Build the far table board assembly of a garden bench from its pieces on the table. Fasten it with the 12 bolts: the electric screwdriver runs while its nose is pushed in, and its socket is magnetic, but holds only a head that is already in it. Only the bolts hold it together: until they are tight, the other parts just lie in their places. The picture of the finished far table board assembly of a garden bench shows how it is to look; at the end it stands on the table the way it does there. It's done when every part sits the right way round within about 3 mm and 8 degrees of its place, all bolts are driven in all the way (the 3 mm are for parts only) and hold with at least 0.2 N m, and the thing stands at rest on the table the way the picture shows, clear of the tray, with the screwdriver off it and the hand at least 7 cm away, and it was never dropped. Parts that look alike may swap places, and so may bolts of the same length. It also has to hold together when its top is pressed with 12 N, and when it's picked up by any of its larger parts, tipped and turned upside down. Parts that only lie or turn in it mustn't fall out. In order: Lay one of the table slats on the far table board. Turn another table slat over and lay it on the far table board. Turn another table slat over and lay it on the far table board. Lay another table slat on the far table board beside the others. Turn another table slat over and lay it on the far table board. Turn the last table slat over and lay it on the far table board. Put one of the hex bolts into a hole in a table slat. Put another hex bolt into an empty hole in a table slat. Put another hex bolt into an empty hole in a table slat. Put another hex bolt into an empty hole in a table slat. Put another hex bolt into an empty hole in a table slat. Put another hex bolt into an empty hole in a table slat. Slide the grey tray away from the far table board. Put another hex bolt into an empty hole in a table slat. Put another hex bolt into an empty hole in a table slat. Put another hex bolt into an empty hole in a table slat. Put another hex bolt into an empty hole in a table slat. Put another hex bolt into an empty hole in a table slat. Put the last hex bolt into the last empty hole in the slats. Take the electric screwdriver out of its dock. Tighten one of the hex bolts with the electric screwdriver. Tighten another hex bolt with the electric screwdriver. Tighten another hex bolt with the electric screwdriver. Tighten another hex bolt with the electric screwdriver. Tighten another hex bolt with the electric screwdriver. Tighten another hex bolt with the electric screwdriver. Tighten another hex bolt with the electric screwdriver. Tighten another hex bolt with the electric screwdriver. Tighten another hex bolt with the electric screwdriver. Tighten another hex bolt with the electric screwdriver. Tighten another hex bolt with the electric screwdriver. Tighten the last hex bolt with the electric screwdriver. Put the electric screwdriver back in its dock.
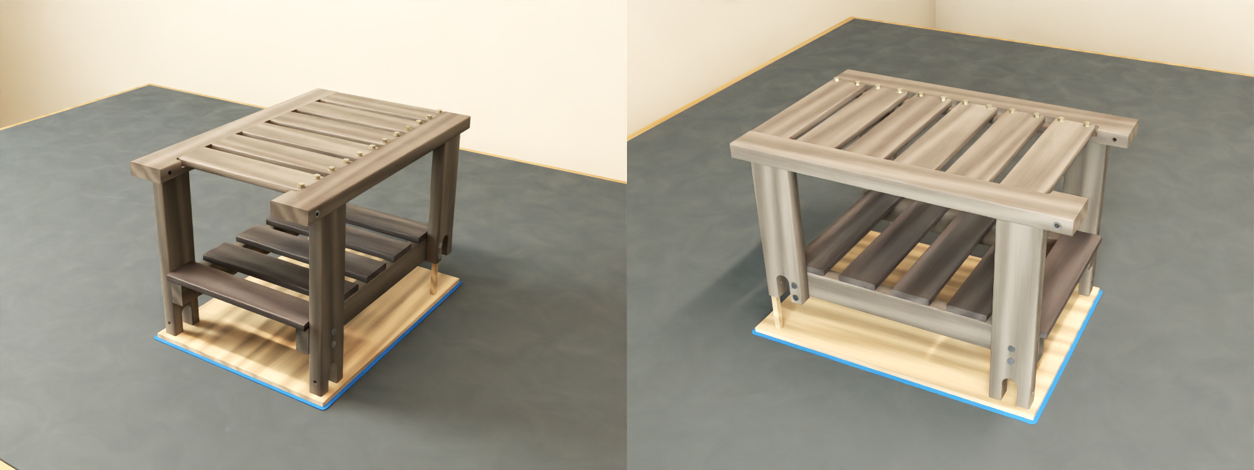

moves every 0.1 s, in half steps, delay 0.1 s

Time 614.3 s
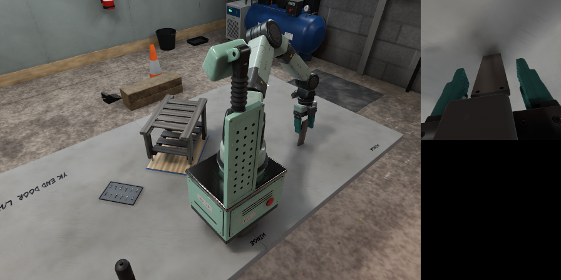C538 R602700522511598481413500450068e543588504

R500498500467500480500
R500498500467500480500
R502500499467500480500
R502500499467500480500
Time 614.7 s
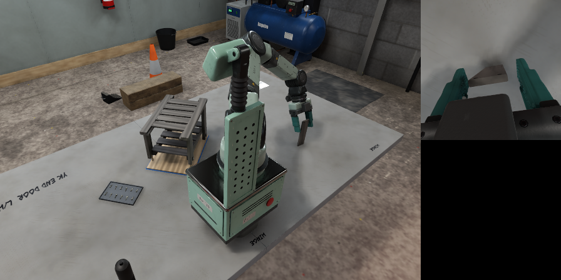C538 R603699522524588459414500449068e531600511

R498500501467500480500
R498500501467500480500
R498500501465500481500
R500500500465500481500
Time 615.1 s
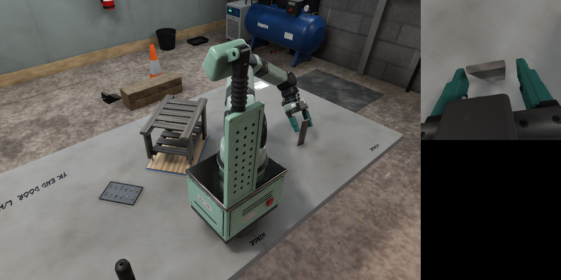C538 R603699522535572440414500450068e525615515

R500502500467500480500
R502502499468500482500
R500502500471500482500
R502502499476500486500
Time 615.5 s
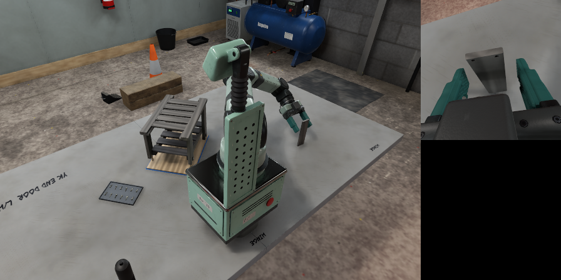C538 R603699522544550425414500449068e524630516

R502502499479500489500
R503500500481500489500
R500500500487500493500
R500502500
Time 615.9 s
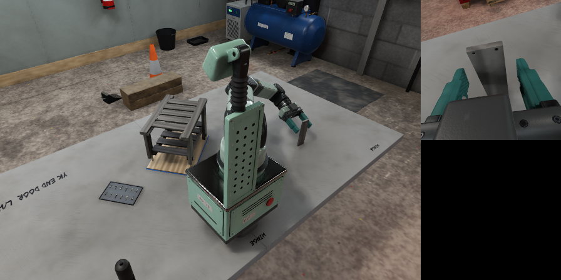C538 R603700522547535419414500449068e526641515

hold
R500500500
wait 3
R500500500500500500460
R500500500500500500460
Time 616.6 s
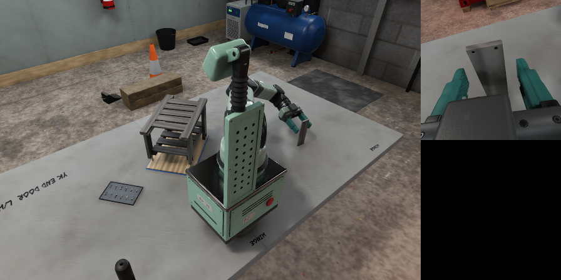C538 R603700522547534419414500450068e527642515

R500500500500500500460
R500500500500500500460
R500500500500500500462
hold
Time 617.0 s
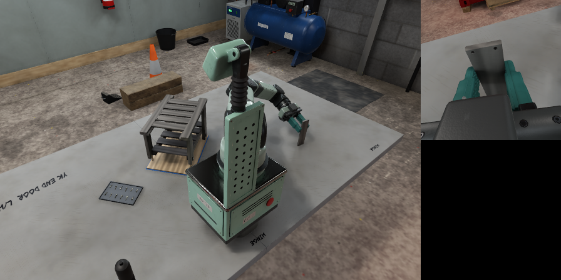C538 R603700522547534419414500450037e527642515

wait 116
R500498500
R498486501
R493472501
R474454502501496502500
R454444506504490502500
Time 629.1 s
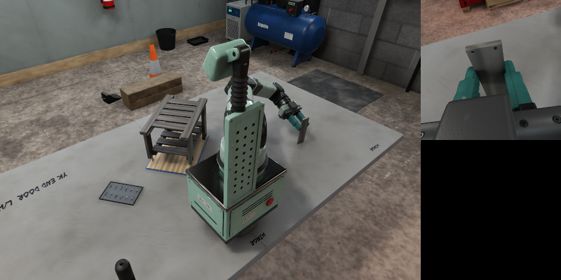C538 R602696522547534419414500449037e526640515

R437440511508480504500
R431442513509470505500
R433450511510466510500e386408477
R442460507510464510500
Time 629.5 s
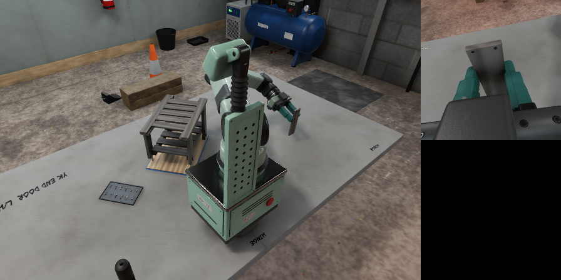C538 R589684524559540430423500436037e506625515

R450470504510464510500
R452478504509464511500
R455482507508464514500
R455484510508464514500
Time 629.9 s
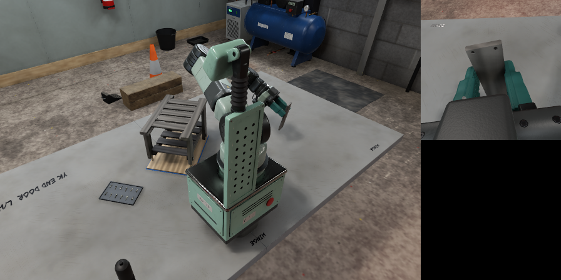C538 R579678525571550450442500418037e487609508

R456484509507464512500
R456484506507464512500
R456484506505466514500
R455484507504464515500
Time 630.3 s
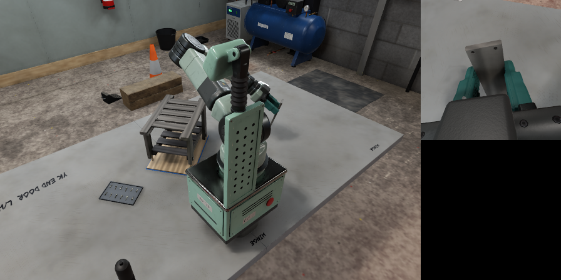C538 R569675526576559472466500406037e476597498

R455486504504464515500
R454486503504464515500
R453484501502464516500
R451484502499464516500
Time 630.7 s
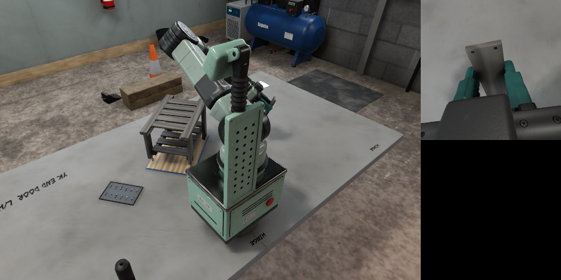C538 R560672527574567494491500400037e471584488

R454484500499464516500
R454486500499464516500
R454488500498464514500
R450490501497464515500
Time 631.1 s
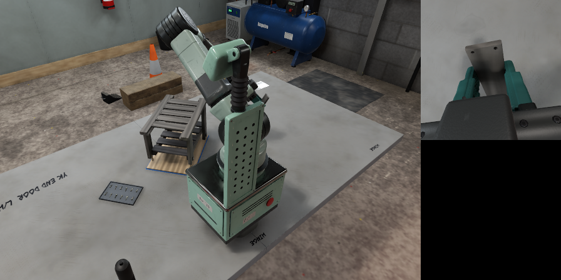C538 R550669527565575512517500401037e472571477

R449490499497464515500
R449490499494464515500
R450490498493466513500
R449490496493466513500
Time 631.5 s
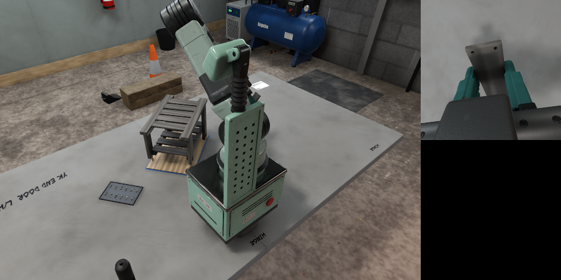C538 R539667527552582524542500409037e477560468

R449490494493464513500
R449490494493464513500
R450490491491464512500
R450490491489464511500
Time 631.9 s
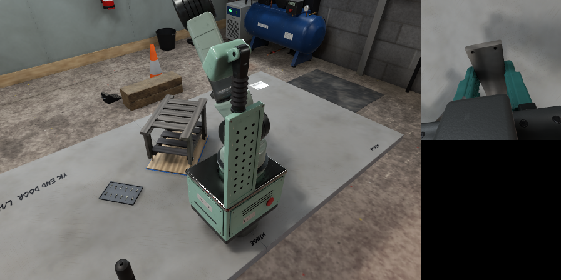C538 R529665526537587531564500423037e486551461

R450492488489464511500
R451492490489464511500
R450490488487464510500
R450488488486464508500
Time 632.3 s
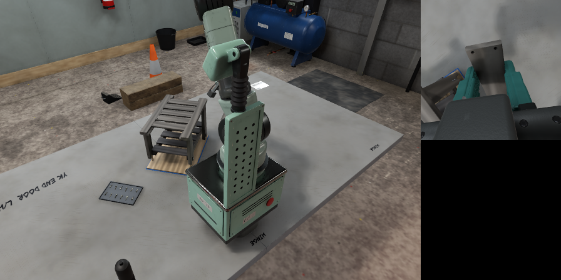C538 R519663524522592532582500442037e498544456

R449488486486464508500
R449490484488464507500
R448492482486464505500
R450494481485464504500
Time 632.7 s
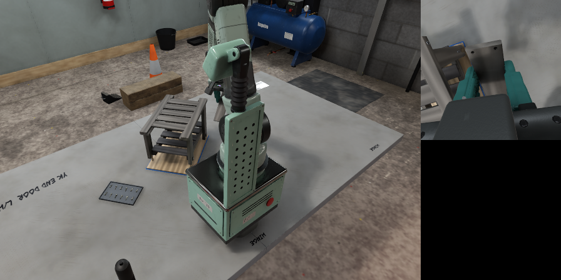C538 R508661520510596527594500465037e507541453

R451494480484464505500
R454494477485464504500
R456492479484464502500
R454492480484464502500
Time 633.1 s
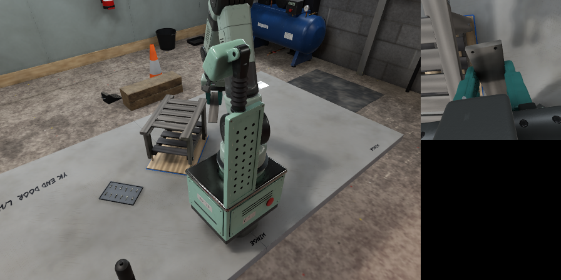C538 R498659516502598518600500491037e510541453

R453494481486464501500
R453494478484464499500
R453494476485464497500
R456494473485464497500
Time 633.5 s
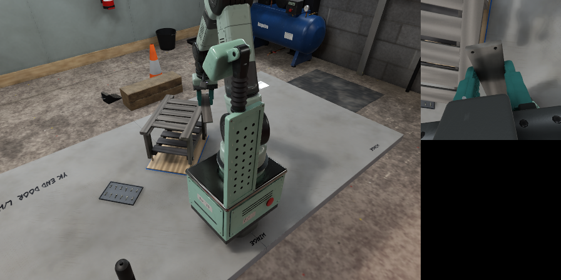C538 R489658512498600507599500517037e510541454

R459496473485464497500
R459496473485464497500
R460496475486464495500
R460496475487464493500
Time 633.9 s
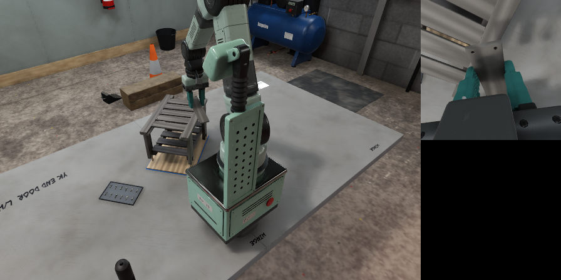C538 R480657506501600496591501542037e508542455

R462496477488464491500
R463498475488464491500
R465498474488464491500
R465498474488464491500
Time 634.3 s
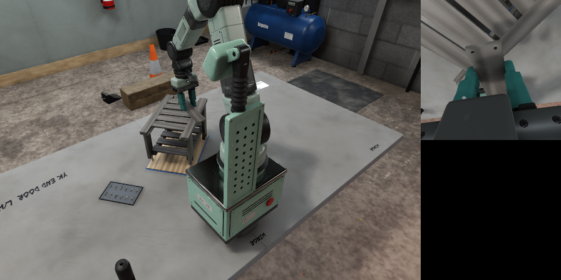C538 R472656501509599489577500564037e503544458

R465498474489464489500e478512517
R461498472490464487500
R460500471490464487500
R457502467491462489500
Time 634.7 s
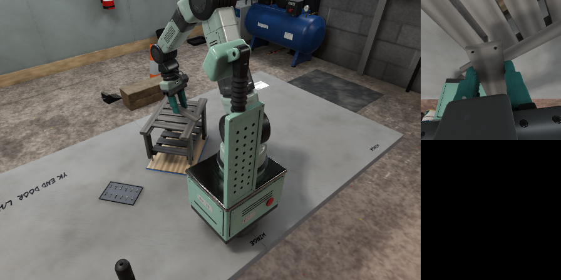C538 R465655495520597485558500582037e499546461

R452506464493464488500
R444512457495466486500
R440524455495468486500
R440534455497472490500
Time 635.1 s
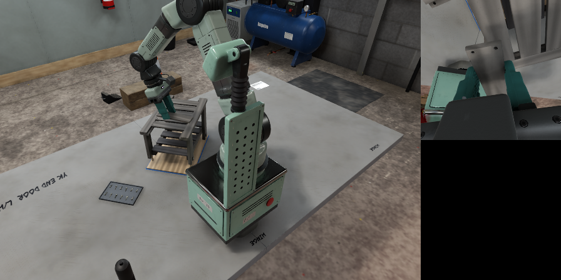C538 R454657487533594487535500594037e490550462

R453542466498482494500
R466544476499490496500
R483538488499496498500
R491530495
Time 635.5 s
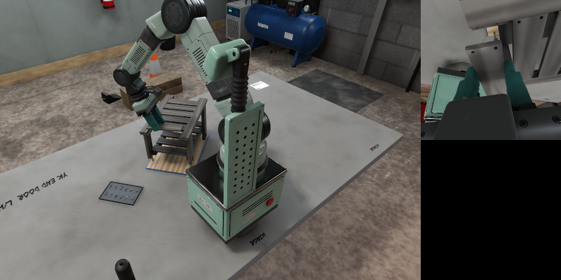C538 R445666481539592490523500597037e479556464

R499518498
R500506500
hold
hold
hold
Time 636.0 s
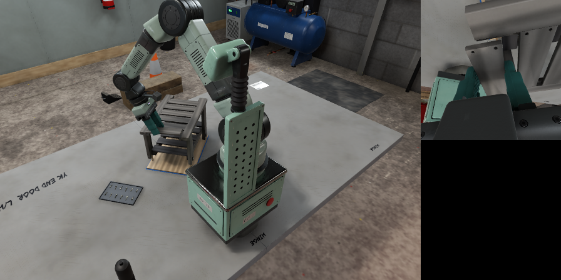C538 R445669480539592490523501597037e477558465

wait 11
R500504500
R503508500
R504510502
R501510502
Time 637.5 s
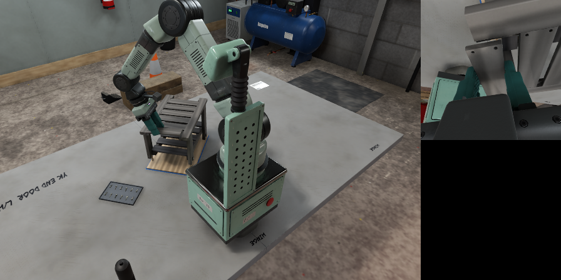C538 R445669481539592490523501597037e476559466

R498508501
R496506501
R494504502501498502500
R496504501504498505500
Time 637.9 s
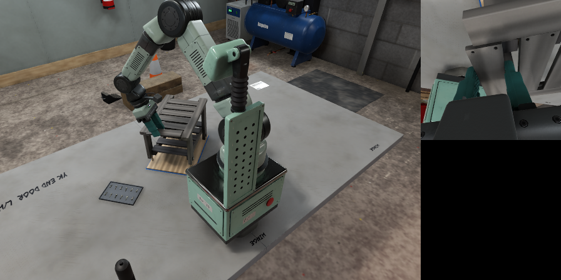C538 R445671481539592490523501597037e476559466

R497504500503500508500
R497504500502500509500
R497504500501500507500
hold
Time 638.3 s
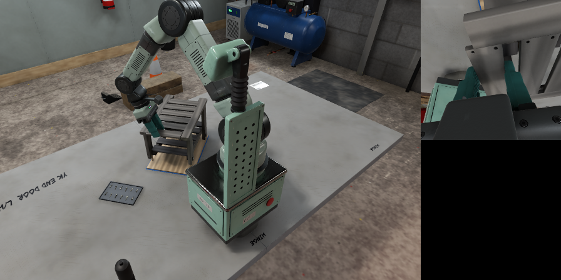C538 R445672481535593492523500597037e477558466

R500502500
hold
R500500500500498500517
hold
R500500500500500500500
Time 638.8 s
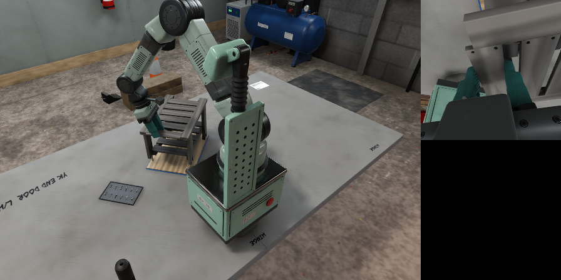C538 R445672481533594492523500597037e477558466

hold
R500500500
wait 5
R500500500501500502500
R503500500506500508500
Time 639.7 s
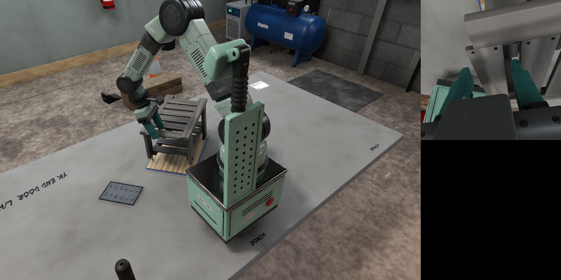C538 R444672481533594492523500597054e477558466

R506498498511500514500
R506496498512500519500
R506496498512498519500
R507498499513498517500
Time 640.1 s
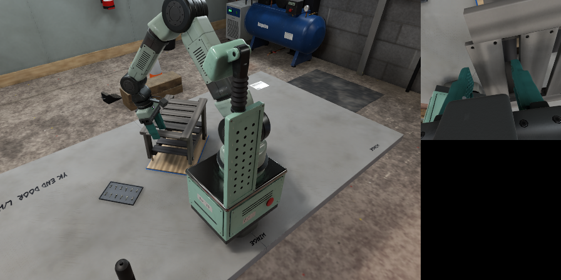C538 R445672481525597498523496597054e480554462

R506498498513498517500
R504498499512498519500
R507498499512498519500
R507496499513498517500
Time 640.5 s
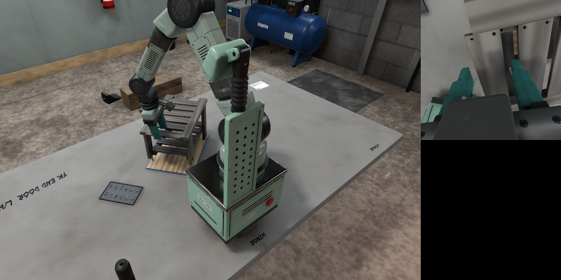C538 R447672480513599507522490597054e485549457

R505496504511498514500
R503498508508500507500
R503500510
R503500510
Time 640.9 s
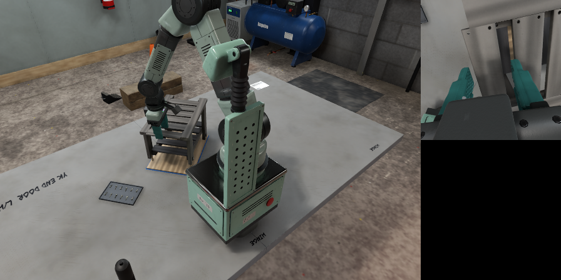C538 R448671481503599515522485596054e488546453

R503500513
R503500510
R502500509
R502500506
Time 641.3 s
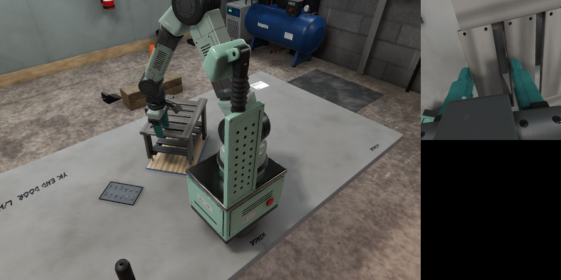C538 R448671483503599515523484596054e488547454

R501500504
hold
R500498500
R499494498
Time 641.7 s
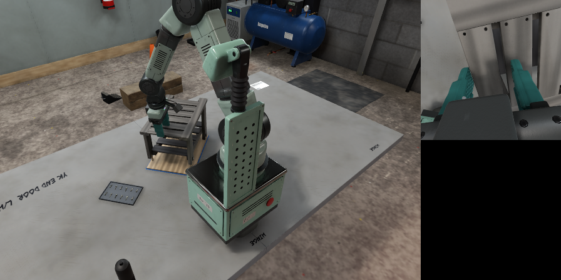C538 R449671484503599515523484596054e488547454

R499490498
R499488498
R499490498
hold
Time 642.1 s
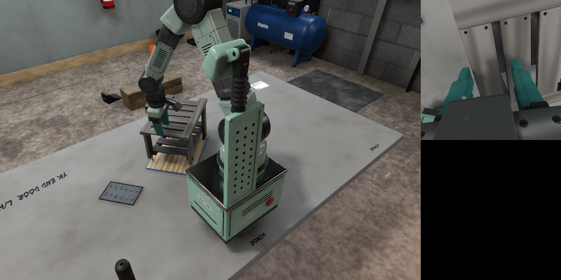C538 R448669484503599515523484596054e490546453

R500498500
hold
hold
Re486498478
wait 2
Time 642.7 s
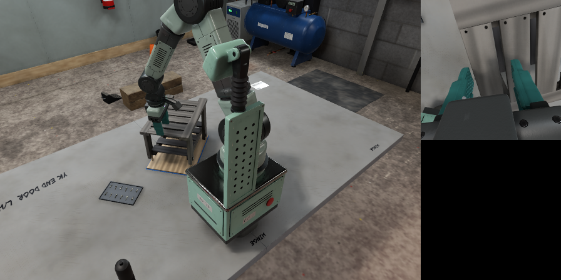C538 R448669484503599515523484596054e489546451

hold
hold
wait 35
R501494502500500500460
R502482506500500500460
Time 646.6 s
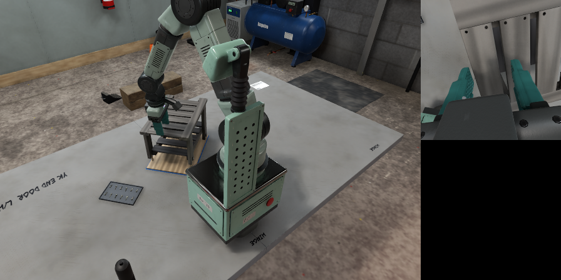C538 R448669484503599515523484596054e488546450

R503472518498498504461
R506472541495498514500
R509480561493498523500
R512496574489496529500
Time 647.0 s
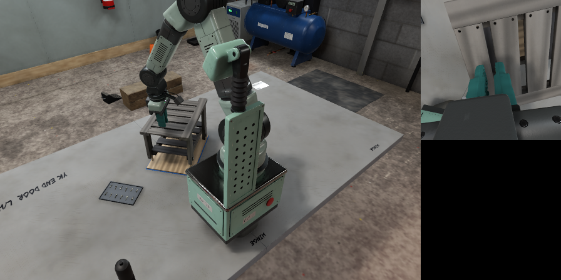C538 R449664488499599514523487597011e493544451

R512506577490496530500
R509516567492498526500
R506520546495500519500
R504522528
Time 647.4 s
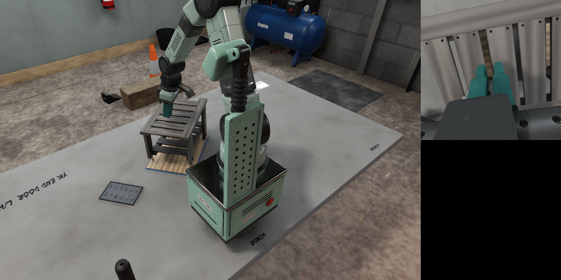C538 R451665503479598507522498597011e503546463

R503520513
hold
R501504502
R500500500
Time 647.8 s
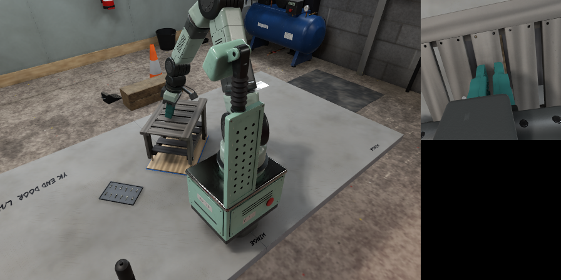C538 R452669507475597506522500597011e504549469

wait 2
R500500500500500503500
R499504498
R499506498
R497508500
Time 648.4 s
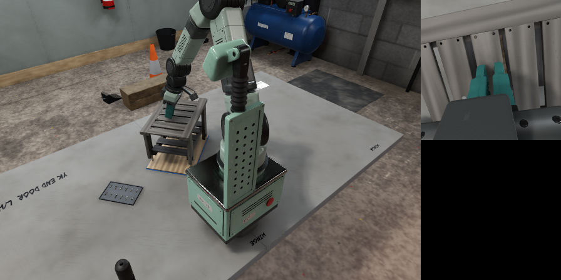C538 R452669507474596506523500597011e505549469

R500508500
R500506500
R500504500
R500500500
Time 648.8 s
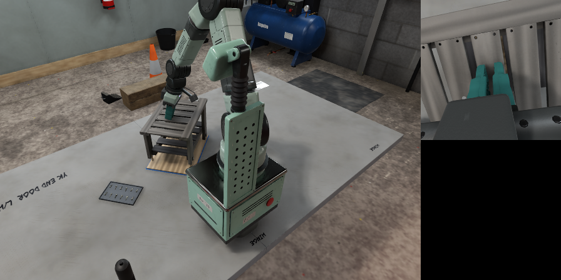C538 R451670506474596506522500597011e504550470

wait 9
R500502500
hold
R499502498
hold
R499502496
hold
hold
hold
